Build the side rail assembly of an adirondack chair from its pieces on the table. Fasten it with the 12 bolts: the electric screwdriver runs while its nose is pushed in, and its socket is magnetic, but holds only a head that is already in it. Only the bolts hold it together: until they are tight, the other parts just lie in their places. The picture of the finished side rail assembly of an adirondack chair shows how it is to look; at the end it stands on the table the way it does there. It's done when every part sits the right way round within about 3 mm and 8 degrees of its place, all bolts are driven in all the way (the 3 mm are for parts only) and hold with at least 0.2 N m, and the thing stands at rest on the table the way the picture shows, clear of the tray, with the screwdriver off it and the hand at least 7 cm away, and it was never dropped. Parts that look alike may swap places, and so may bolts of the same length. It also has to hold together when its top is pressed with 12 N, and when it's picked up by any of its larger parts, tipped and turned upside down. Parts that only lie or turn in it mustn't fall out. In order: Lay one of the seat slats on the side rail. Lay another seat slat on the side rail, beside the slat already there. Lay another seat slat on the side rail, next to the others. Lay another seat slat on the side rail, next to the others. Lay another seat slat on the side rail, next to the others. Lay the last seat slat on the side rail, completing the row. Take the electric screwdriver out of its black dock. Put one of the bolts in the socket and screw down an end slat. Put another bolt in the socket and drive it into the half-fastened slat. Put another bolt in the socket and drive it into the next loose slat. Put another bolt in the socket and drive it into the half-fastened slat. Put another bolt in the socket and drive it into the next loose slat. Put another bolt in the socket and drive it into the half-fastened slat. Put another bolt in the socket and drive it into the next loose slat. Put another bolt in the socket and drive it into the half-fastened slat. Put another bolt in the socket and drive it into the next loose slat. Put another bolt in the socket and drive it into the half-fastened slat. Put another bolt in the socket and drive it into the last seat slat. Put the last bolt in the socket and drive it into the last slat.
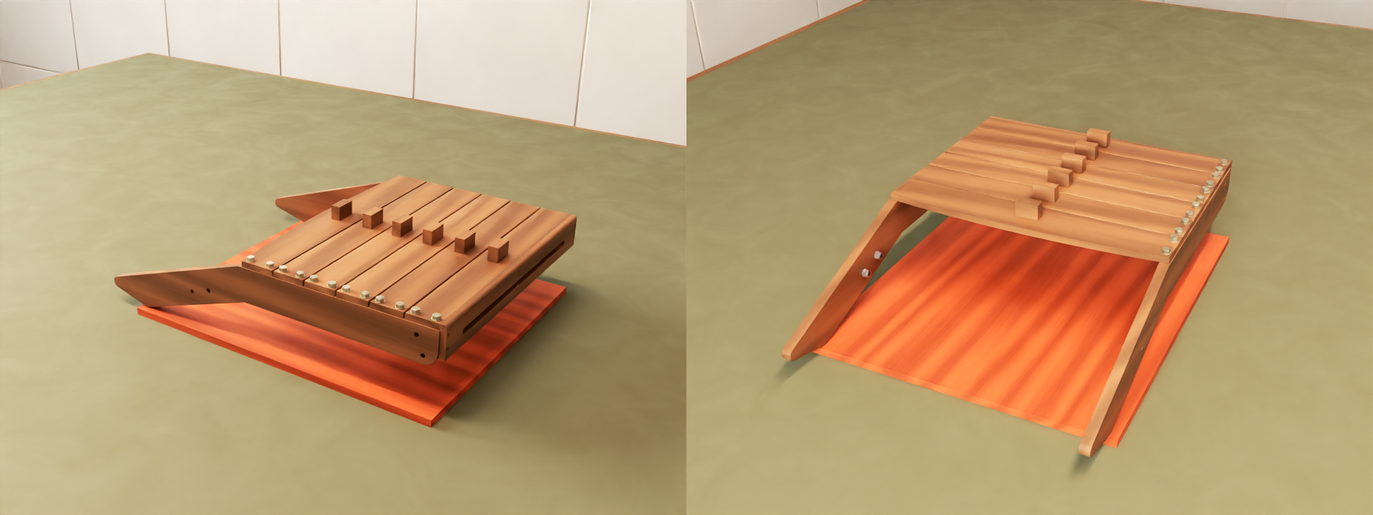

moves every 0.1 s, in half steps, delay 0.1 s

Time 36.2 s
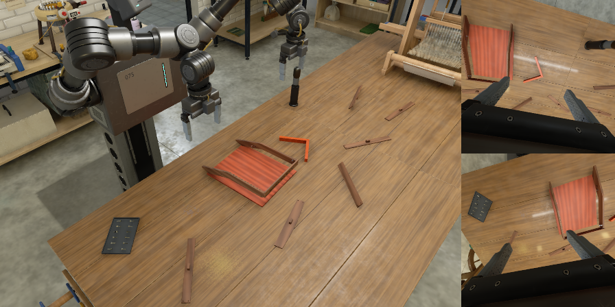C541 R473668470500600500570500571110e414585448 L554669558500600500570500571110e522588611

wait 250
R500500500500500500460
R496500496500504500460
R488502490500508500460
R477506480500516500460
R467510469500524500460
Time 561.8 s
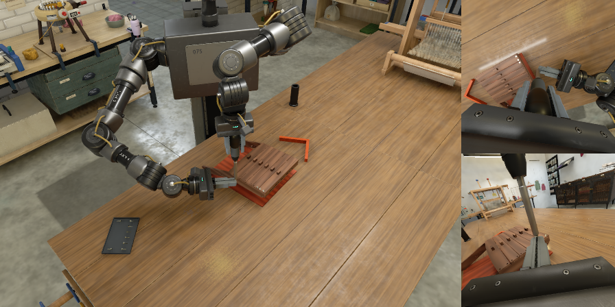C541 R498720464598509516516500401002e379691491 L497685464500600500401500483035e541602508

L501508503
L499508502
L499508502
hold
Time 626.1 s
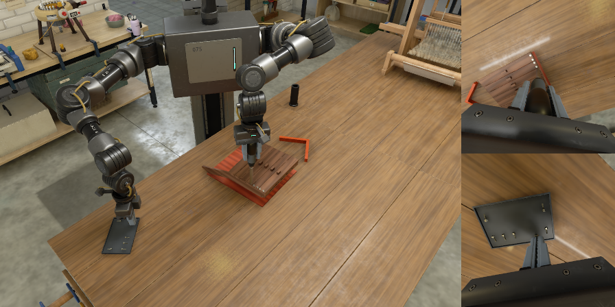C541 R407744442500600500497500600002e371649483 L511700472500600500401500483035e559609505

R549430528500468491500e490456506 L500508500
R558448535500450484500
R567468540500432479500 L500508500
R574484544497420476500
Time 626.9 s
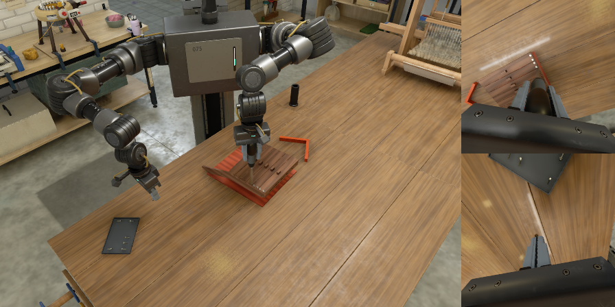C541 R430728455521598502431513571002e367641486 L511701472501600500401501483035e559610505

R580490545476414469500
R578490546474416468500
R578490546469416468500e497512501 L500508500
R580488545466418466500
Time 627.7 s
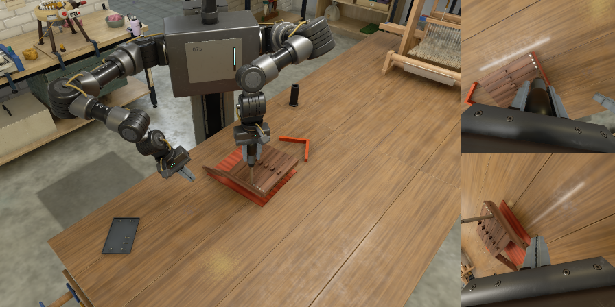C541 R461723473554584508424552462002e367646486 L511701472501600500401500483035e559610505

R578488546449428464500 Le503506499
R579486544445430464500
R579484542443434463500
R579492544442440465500 L502512501
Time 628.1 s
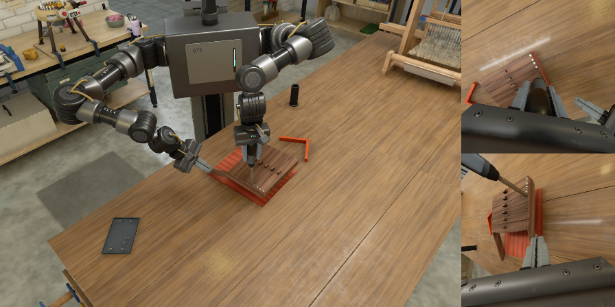C541 R474721481566574510459547421002e370650484 L511701472501600500401501483035e559610505

R576494540444446465500
R572504536451454469500
R565516528462466478500
R555530520476478485500
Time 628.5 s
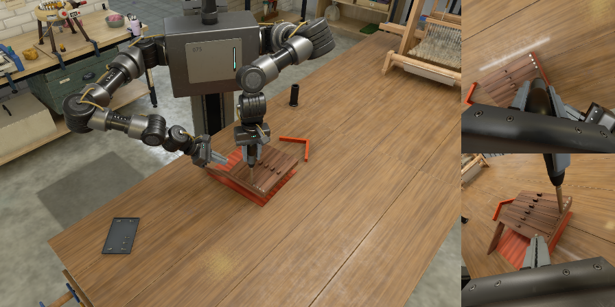C541 R489719489577562512502516401002e376658482 L511701472500600500401500483035e559610505

R541538513487490491500
R524540506
R512534502498500499500
R504526500
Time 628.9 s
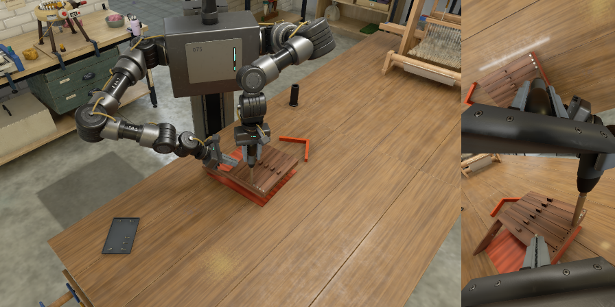C541 R499726493581557514517501401002e383666481 L511701472500600500401500483035e559610505

R502520501
R500512500
R500506500
R498504499 L500504500
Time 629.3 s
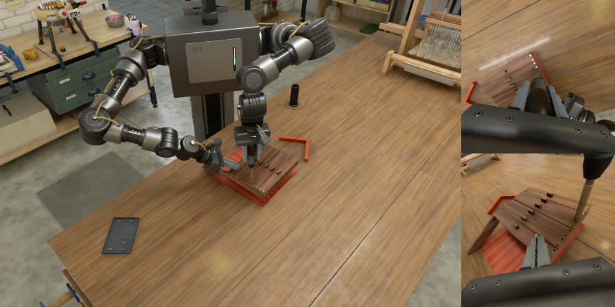C541 R499730493581557514517500401002e384669481 L511701472500600500402500483035e560610505

L500502500
L500498500
L500498500
L500498500
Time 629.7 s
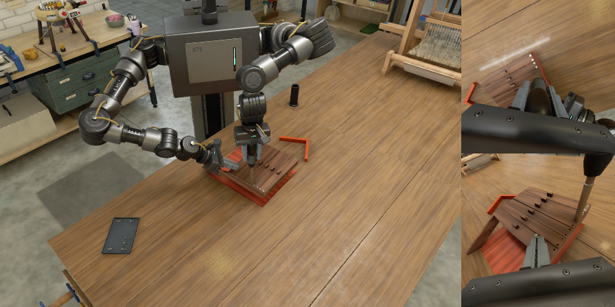C541 R499730493581557514517500401002e383670481 L511701472500600500401500483035e559610505

hold
hold
hold
hold
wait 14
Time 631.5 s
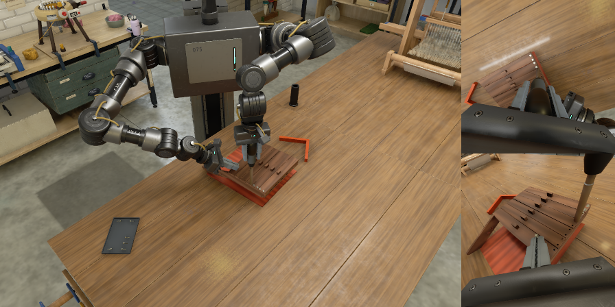C541 R499730493581557514517500401002e383670481 L511701472500600500401500483035e559610505

hold
hold
hold
hold
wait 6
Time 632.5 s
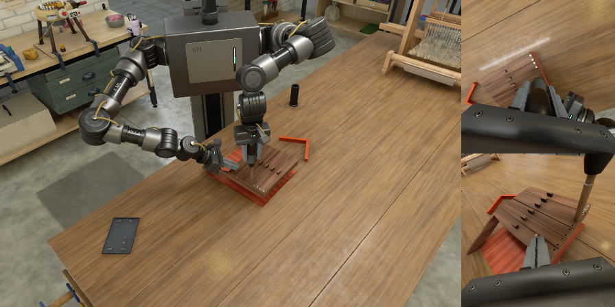C541 R499730493581557514517500401002e383670481 L511701472500600500401500483035e559610505

hold
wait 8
L500498500
L500496500
L500492500
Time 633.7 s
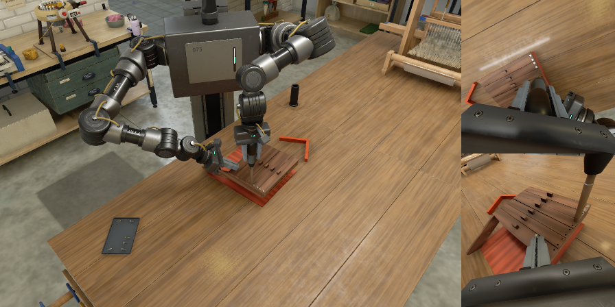C541 R499730493581557514517500401002e383670481 L511701472500600500401500483035e559610505

L500488500
R500502500 L500484500
L502484501
R500498500
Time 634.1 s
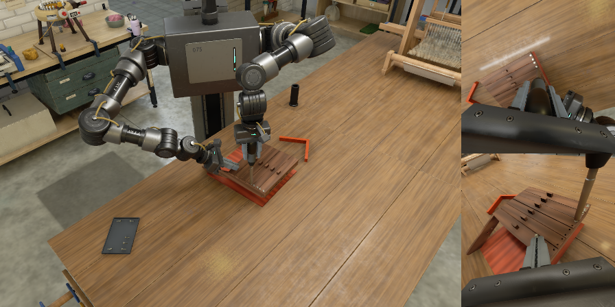C541 R499730493581557514517500401002e383670481 L511699472500600500401500483035e559609505

R499494497 L500492500
R499486488 L498488499
R498478478501500498500e497478496 L496478500
R496472464502500492500 L492462498
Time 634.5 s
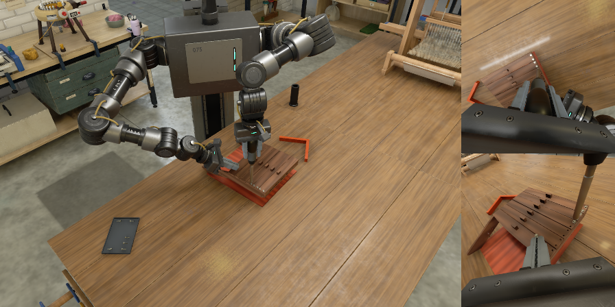C541 R499729492581557514517500401002e383669481 L511697472500600500401500483035e559608506

R496470452503500486500 L487446495
R498470440504500475500 L478436491
R497472428504500466500 L469434486
R497476424506500458500 L458444480
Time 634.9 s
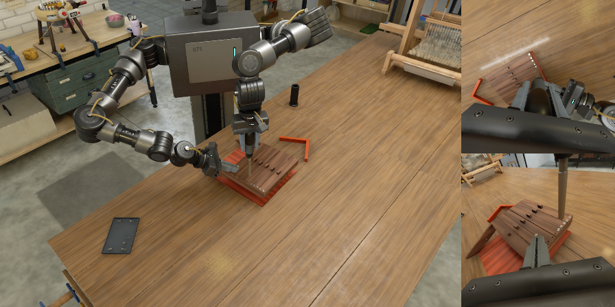C541 R499723482587547515517501401002e380667482 L509687471500600500401500483035e557603508

R496480423507500454500 L455456478e440470511
R495486434507500456500 L456478481e441476509
R495492445506502463500 L464492483
R499494463504502471500 L473500488
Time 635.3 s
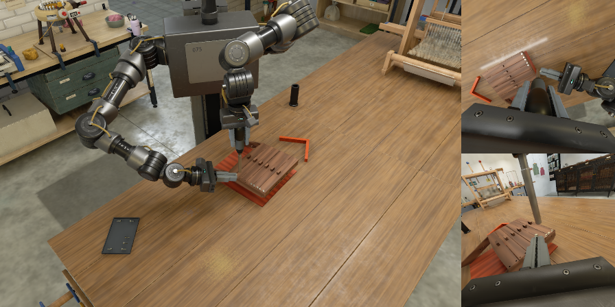C541 R498720468596521517518500402002e378677485 L500680467500600500401500483035e546597510

R500498475504502480500 L481502492
R502498488501500489500
hold
hold
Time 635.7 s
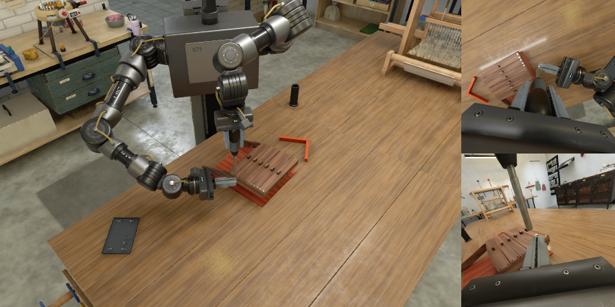C541 R498719464598508517517500401002e380684487 L497681466500600500401500483035e541598509

hold
L500498500
hold
hold
hold
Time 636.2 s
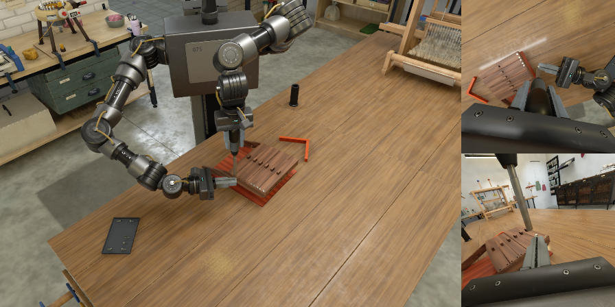C541 R498719464598508517517500401002e380684487 L497681465500600500401500483035e541598509

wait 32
L500500500
L501504494
L504510488
L504512488
L502510492
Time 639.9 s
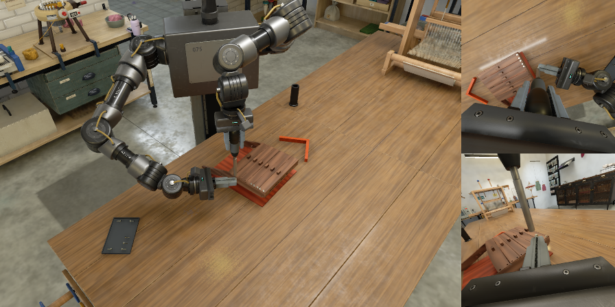C541 R498719464598509517517500401002e380684487 L497682464500600500401500483035e541599509

R499498502 L499506497
L500506500
L499508502
R500498500 L500510500
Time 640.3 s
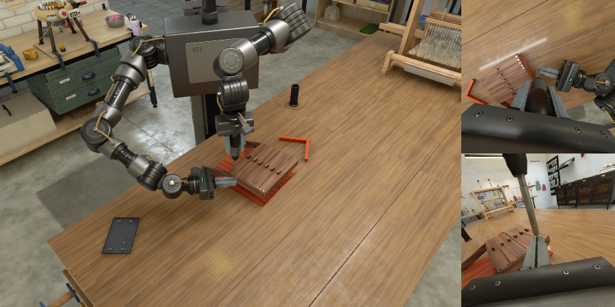C541 R498719464598509517517500401002e380684487 L497684463500600500401500483035e540600508

L500510500
L500510500
hold
L501510503
